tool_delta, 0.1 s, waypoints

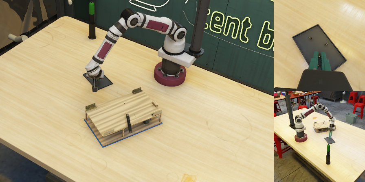R -134 1272 1525, 3 78 63, 100 0 -4, 6. Camera 1301, 4 66 75, 100 -5 0

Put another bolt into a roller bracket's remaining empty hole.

R509485508502499498494
